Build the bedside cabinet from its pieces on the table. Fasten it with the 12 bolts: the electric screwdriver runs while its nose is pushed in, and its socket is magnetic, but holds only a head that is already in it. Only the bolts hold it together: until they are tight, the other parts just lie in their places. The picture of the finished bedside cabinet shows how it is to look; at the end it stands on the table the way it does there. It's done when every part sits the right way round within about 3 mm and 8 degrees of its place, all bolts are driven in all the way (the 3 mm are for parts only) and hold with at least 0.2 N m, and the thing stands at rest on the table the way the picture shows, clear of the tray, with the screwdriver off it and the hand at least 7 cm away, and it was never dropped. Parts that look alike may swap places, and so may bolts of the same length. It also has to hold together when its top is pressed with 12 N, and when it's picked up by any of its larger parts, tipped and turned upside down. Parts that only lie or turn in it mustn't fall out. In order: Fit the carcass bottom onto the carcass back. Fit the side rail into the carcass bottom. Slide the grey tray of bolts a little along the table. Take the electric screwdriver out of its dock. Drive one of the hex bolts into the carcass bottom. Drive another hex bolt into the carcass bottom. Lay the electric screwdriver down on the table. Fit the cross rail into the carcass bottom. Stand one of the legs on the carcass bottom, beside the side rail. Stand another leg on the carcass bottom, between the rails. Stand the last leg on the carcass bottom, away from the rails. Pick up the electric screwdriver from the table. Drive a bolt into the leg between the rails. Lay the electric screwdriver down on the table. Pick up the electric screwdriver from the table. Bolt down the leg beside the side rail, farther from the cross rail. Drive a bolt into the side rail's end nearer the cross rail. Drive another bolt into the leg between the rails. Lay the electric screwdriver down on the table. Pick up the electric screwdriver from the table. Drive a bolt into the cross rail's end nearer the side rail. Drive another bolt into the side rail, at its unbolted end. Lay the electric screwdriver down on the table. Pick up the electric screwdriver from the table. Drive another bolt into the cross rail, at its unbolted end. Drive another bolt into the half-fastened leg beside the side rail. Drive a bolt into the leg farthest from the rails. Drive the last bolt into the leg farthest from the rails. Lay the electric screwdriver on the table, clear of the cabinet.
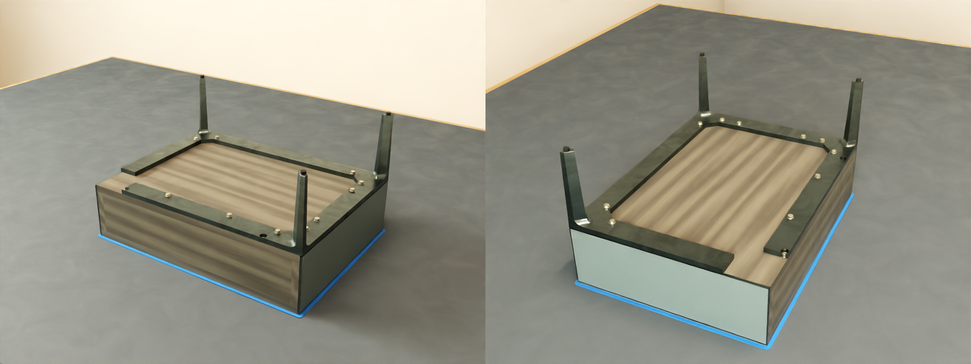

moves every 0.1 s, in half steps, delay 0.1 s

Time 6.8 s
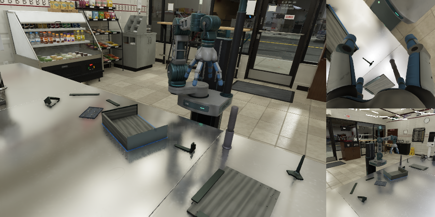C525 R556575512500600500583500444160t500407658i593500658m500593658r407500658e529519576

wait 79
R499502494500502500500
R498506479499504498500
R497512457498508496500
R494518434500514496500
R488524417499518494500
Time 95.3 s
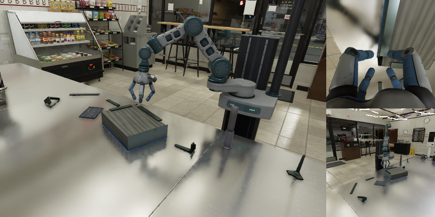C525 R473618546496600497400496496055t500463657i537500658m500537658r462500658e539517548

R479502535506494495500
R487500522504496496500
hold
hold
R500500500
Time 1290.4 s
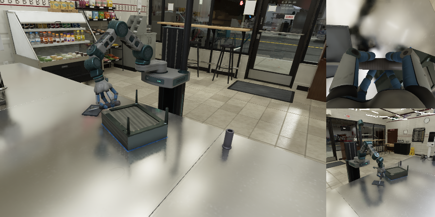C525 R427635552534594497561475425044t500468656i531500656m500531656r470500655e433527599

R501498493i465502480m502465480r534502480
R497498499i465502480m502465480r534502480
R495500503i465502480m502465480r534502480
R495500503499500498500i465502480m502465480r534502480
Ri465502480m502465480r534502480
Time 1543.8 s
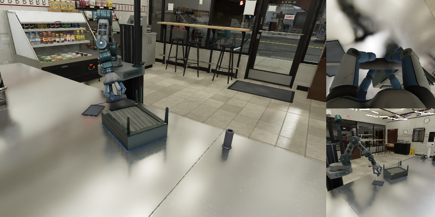C525 R436626562532588464550452428040t500470655i529500655m500529655r471500655e405514630

R527450482482522469500t501516493i467502480m507468482r527502486
R534440479478524460500t501516493i467502480m507468482r527502486
R537434475475526454500t501516493i467502480m507468482r526502486
R538430472476526452500t501516493i467502480m507468482r526502486
R541428471475524450500t501516493i467502480m507468482r526502486
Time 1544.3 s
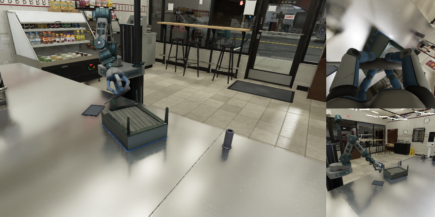C525 R445610555549563439512426433040t500470655i529500655m500529655r471500655e403511634

R541430471476520447500t501516493i467502480m507468482r527502486
R542432472478518446500t501516493i467502481m507468482r527502486
R544432471477516444500t501516493i467502481m507468482r526502486
R545438473478512446500t501516493i467502481m507468482r526502486
R539448474482508451500t501516493i467502480m507468482r526502486
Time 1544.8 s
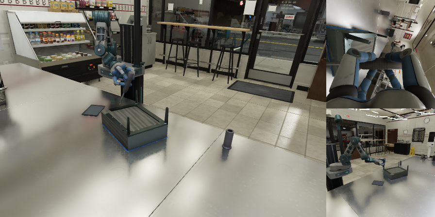C525 R457591547558520421463420452040t500470655i529500655m500529655r471500655e403518623

R528460480485506461500t501516493i467502481m507468482r526502486
R520474486487504469500t501516493i467502481m507468482r527502486
R513488491492502479500t501516493i467502481m507468482r527502486
R506498495497500490500t501516493i467502481m507469482r526502486
R504498500t501516493i467502481m507469482r526502486
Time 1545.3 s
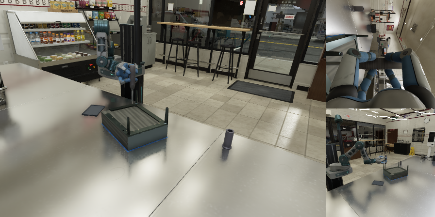C525 R462585543557499418443428461040t500470655i529500655m500529655r471500655e404528614

R501498502497500499500t501516493i467502481m507469482r526502486
Rt501516493i467502481m507469482r526502486
R500500500t501516493i467502481m507469482r526502486
Rt501516493i467502481m507469482r526502486
Rt501516493i467502481m507469482r526502486
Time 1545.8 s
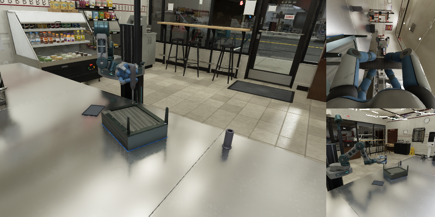C525 R463585543557498418442428461040t500470655i529500655m500529655r471500655e404530613

Rt501516492i467502480m507469482r526502486
Rt501516492i467502480m507469482r526502486
Rt501516493i467502481m507469482r527502486
Rt501516493i467502481m507468482r527502486
Rt501516493i467502481m507468482r527502486
Rt501516493i467502481m507468482r527502486
Rt501516493i467502481m507468482r527502486
R498500501t501516493i467502481m507468482r527502486
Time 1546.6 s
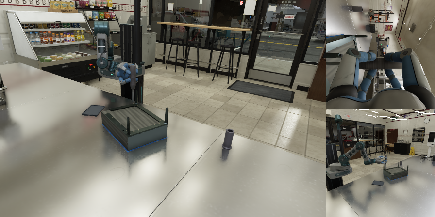C525 R463585543557498418443428461040t500470655i529500655m500529655r471500655e404530613

R497502499t501516493i467502481m507468482r527502486
R496504500t501516493i467502481m507468482r527502486
R496506502t501516493i467502481m507468482r527502486
R498506501t501516493i467502481m507468482r527502486e496506500
R500506500t501516494i467502481m507468482r527502486
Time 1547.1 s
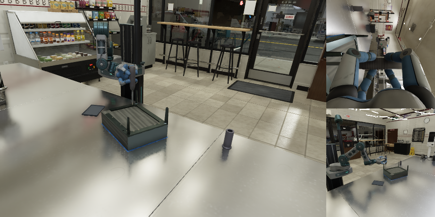C525 R462587543557498418442428461040t500470655i529500655m500529655r471500655e404532612

R498506501t501516494i467502481m507468482r527502486
R501506502t501516493i467502481m507468482r527502486e496504502
R500498500t501516493i467502481m507468482r527502486
Rt501516493i467502481m507468482r527502486
Rt501516493i467502481m507468482r527502486
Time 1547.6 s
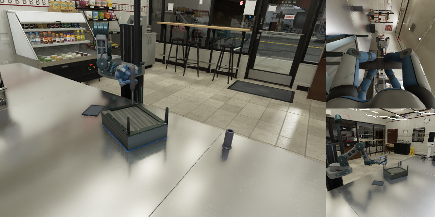C525 R462587543557498418443428461040t500470655i529500655m500529655r471500655e403532612

Rt501516493i467502481m507468482r527502486
Rt501516493i467502481m507468482r527502486
Rt501516493i467502481m507468482r527502486
Rt501516493i467502481m507468482r527502486
R501500502t501516493i467502481m507468482r527502486
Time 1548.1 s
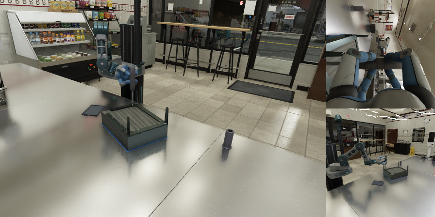C525 R462587543557498418443428461040t500470655i529500655m500529655r471500655e403531613

R502502504t501516493i467502481m507468482r527502486
R502504504t501516493i467502481m507468482r527502486
Rt501516493i467502481m507468482r527502486
R499504503t501516493i467502481m507468482r527502486
R498504501t501516493i467502481m507468482r527502486
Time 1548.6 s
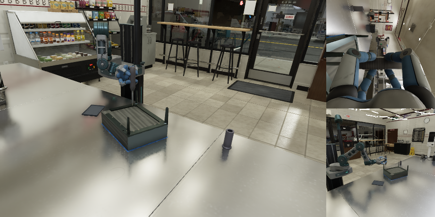C525 R462587543557498418443428462040t500470655i529500655m500529655r471500655e403532612

Rt501516493i467502481m507468482r527502486
R499504498t501516493i467502481m507468482r527502486
R501504497t501516493i467502481m507468482r527502486
R502504499502500499500t501516493i467502481m507468482r527502486
R503504501t501516493i467502481m507468482r527502486
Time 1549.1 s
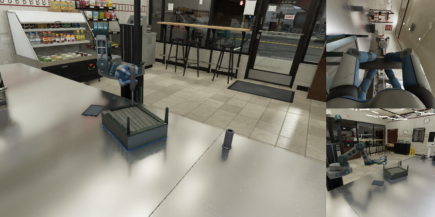C525 R462588543557498418442428462040t500470655i529500655m500529655r471500655e403532612

R504504503t501516493i467502481m507468482r527502486
R504504503t501516493i467502481m507468482r527502486
R503506505t501516493i467502481m507468482r527502486
R500504504t501516493i467502481m507468482r527502486
R496498502t501516493i467502481m507468482r527502486
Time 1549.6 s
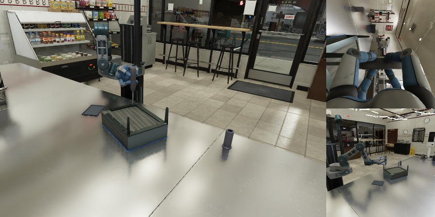C525 R463589544557498418443428461040t500470655i529500655m500529655r471500655e404532612

R495498503t501516493i467502481m507468482r527502486
R495502498t501516493i467502481m507468482r527502486
R498506496t501516493i467502481m507468482r527502486
R502506499t501516493i467502481m507468482r527502486
R503504501t501516493i467502481m507468482r527502486
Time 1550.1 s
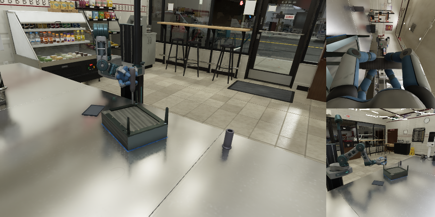C525 R462590543557498418442428461040t500470655i529500655m500529655r471500655e403534611

Rt501516493i467502481m507468482r527502486
Rt501516493i467502481m507468482r527502486
Rt501516493i467502481m507468482r527502486
Rt501516493i467502481m507468482r527502486
Rt501516493i467502481m507468482r527502486
R500502500t501516493i467502481m507468482r527502486
R500504500t501516493i467502481m507468482r527502486
R500506500t501516493i467502481m507468482r527502486
Rt501516493i467502481m507468482r527502486
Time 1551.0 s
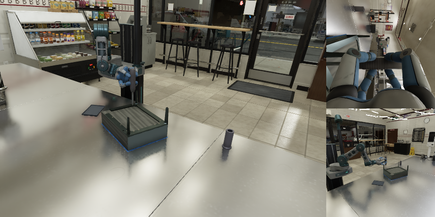C525 R462590543557498418442428462040t500470655i529500655m500529655r471500655e403535611

Rt501516493i467502481m507468482r527502486
R500506500t501516493i467502481m507468482r527502486
Rt501516493i467502481m507468482r527502486
R500506500t501516493i467502481m507468482r527502486
Rt501516493i467502481m507468482r527502486
R500506500t501516493i467502481m507468482r527502486
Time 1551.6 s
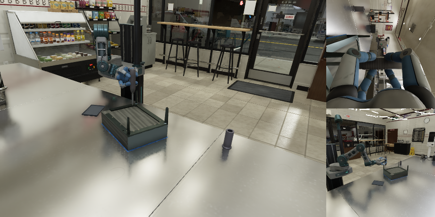C525 R462590543557498418442428462040t500470655i529500655m500529655r471500655e403535611

R500508500t501516493i467502481m507468482r527502486
Rt501516493i467502481m507468482r527502486
Rt501516493i467502481m507468482r527502486
Rt501516494i467502481m507468482r527502486
Rt501516494i467502481m507468482r527502486
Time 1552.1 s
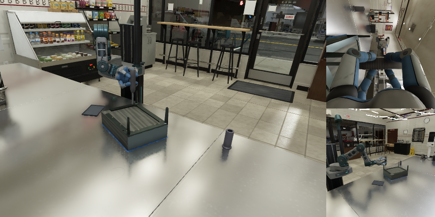C525 R462590543557498418442428462040t500470655i529500655m500529655r471500655e403535611

R498508501t501516493i467502481m507468482r527502486
Rt501516493i467502481m507468482r527502486
R500506500t501516493i467502481m507468482r527502486
Rt501516493i467502481m507468482r527502486
R500506500t501516493i467502481m507468482r527502486
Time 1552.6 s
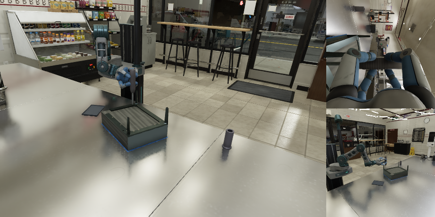C525 R462591543557498418442428462039t500470655i529500655m500529655r471500655e403536611

R500508500t501516493i467502481m507468482r527502486
Rt501516493i467502481m507468482r527502486
R500506500t501516493i467502481m507468482r527502486
Rt501516493i467502481m507468482r527502486
Rt501516493i467502481m507468482r527502486
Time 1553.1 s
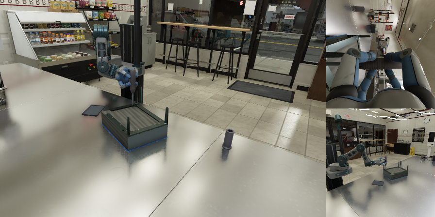C525 R462591543557498418442428462039t500470655i529500655m500529655r471500655e403536611

Rt501516493i467502481m507468482r527502486
R500508500t501516493i467502481m507468482r527502486
Rt501516493i467502481m507468482r527502486
R500506500t501516493i467502481m507468482r527502486
Rt501516493i467502481m507468482r527502486
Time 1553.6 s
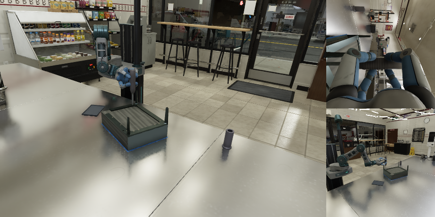C525 R462591543557498418442428462040t500470655i529500655m500529655r471500655e403536611

Rt501516493i467502481m507468482r527502486
Rt501516493i467502481m507468482r527502486
Rt501516493i467502481m507468482r527502486
R500508500t501516493i467502481m507468482r527502486
Rt501516493i467502481m507468482r527502486
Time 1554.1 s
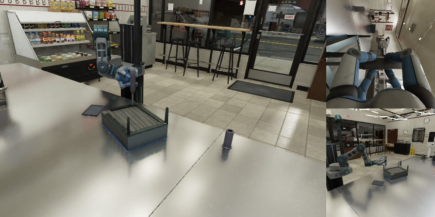C525 R462591543557498418442428462040t500470655i529500655m500529655r471500655e403536611

Rt501516493i467502481m507468482r527502486
Rt501516493i467502481m507468482r527502486
Rt501516493i467502481m507468482r527502486
Rt501516493i467502481m507468482r527502486
Rt501516493i467502481m507468482r527502486
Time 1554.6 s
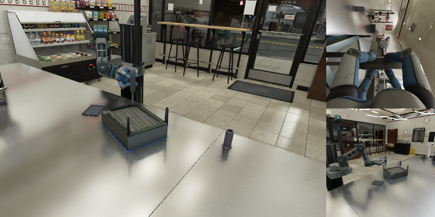C525 R462592543557498418442428462040t500470655i529500655m500529655r471500655e403536611

Rt501516493i467502481m507468482r527502486
R500508500t501516493i467502481m507468482r527502486
Rt501516493i467502481m507468482r527502486
Rt501516493i467502481m507468482r527502486
Rt501516493i467502481m507468482r527502486
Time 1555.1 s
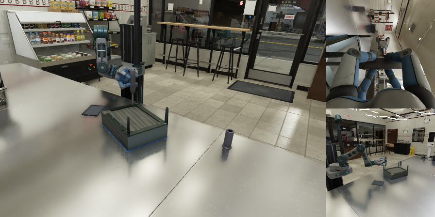C525 R462592543557498418442428462040t500470655i529500655m500529655r471500655e403537610

Rt501516494i467502481m507468482r527502486
Rt501516494i467502481m507468482r527502486
Rt501516493i467502481m507468482r527502486
R501508502t501516493i467502481m507468482r527502486
Rt501516493i467502481m507468482r527502486
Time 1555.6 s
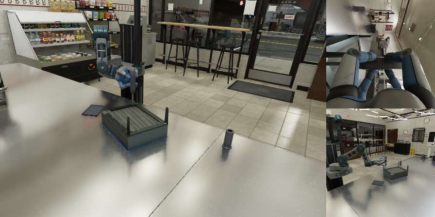C525 R462592543557498418442428462040t500470655i529500655m500529655r471500655e403537610

R500506500t501516493i467502481m507468482r527502486
Rt501516493i467502481m507468482r527502486
Rt501515494i468502482m507466480r529502484
R500508500t501515494i468502481m507467480r529502484
Rt501515494i468502481m507467480r529502484
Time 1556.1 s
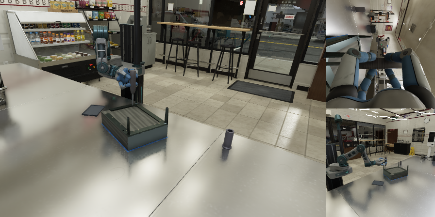C525 R462592543558498418442428461039t500471655i529500655m500529656r471500655e403537610

Rt501515494i467502481m507466480r529502484
Rt501515494i467502481m507467480r529502484
Rt501515494i467502482m507467481r529502484
Rt501515494i468502482m507467481r529502484e495472549
Rt501515494i467502481m507467480r529502484
R496504502502500499500t501515494i466502480m507466480r529502484
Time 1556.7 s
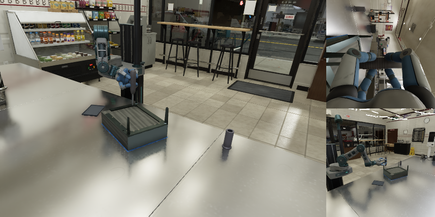C525 R463592543558498418442428462039t500470655i529500655m500529656r471500655e403535613

Rt501515494i467502481m507467480r529502484
Rt501515494i467502481m507466480r529502484
Rt501515494i467502481m507466480r529502484
Rt501515494i467502481m507466480r529502484
Rt501515494i467502481m507466480r529502484
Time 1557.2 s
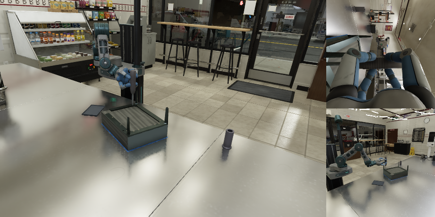C525 R462592543558498418442428461039t500470655i529500655m500529655r471500655e403533617

Rt501515494i467502481m507466480r529502484
Rt501515494i467502481m507466480r529502484
Rt501515494i467502481m507466480r529502484
Rt501515494i467502481m507466480r529502484
Rt501515494i467502481m507466480r529502484
Rt501515494i467502481m507466480r529502484
Rt501515494i467502481m507466480r529502484
Rt501515494i467502481m507466480r529502484
Rt501515494i467502481m507466480r529502484
Rt501515494i467502481m507466480r529502484
Rt501515494i467502481m507466480r529502484
Rt501515494i467502481m507466480r529502484
Rt501515494i467502481m507466480r529502484
Rt501515494i467502481m507466479r529502483
Rt501515494i467502481m507466479r529502483
Rt501515494i467502481m507466479r529502483
Rt501515494i467502481m507466480r529502484
Rt501515494i467502481m506466480r529502484
Rt501515494i467502481m506466479r529502483
Rt501515494i467502481m506466479r529502483
Rt501515494i467502481m506466479r529502483
Rt501515494i467502481m506466479r529502483
Rt501515494i467502481m506466479r529502483
Ri467502482m506466480r529502484
Ri467502482m506466480r529502484
Rt501515494i467502481m506466479r529502483
Rt501515494i467502481m506466479r529502483
Rt501515494i467502481m506466479r529502483
Rt501515494i467502481m506466479r529502483
Rt501515494i467502481m506466479r529502483
Rt501514494i467502481m506466479r529502483
Rt501514494i467502481m506466479r529502483
Rt501514494i467502481m506466479r529502483
Rt501514494i467502481m506466479r529502483
Rt501514494i467502481m506466479r529502483
Rt501514494i467502481m506466479r529502483
Rt501514494i467502481m506466479r529502483
Rt501514494i467502481m506466479r529502483
Rt501514494i467502481m506466479r529502483
Rt501514494i467502481m506466479r529502483
Rt501514494i467502481m506466479r529502483
Rt501514494i467502481m506466479r530502483
Rt501514494i467502481m506466479r530502483
Rt501514494i467502481m506466479r530502483
Rt501514494i467502481m506466479r530502483
Rt501514494i467502481m506466479r530502483
R500504500t501514494i467502481m506466479r530502483
R500502500t501514494i467502481m506466479r530502483
R500498500t501514495i467502482m506466480r530502483
R500494500t501514494i467502481m506467480r530502483
